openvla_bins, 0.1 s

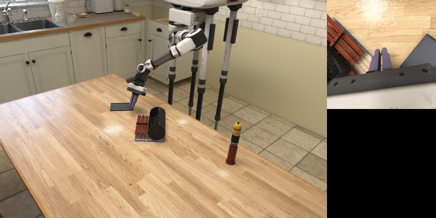R -189 -26 1649, -32 95 7, -82 -31 48, 6. Base. Camera 891, 4 -87 -50

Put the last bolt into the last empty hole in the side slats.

130 132 120 131 141 130 8 128 128 128
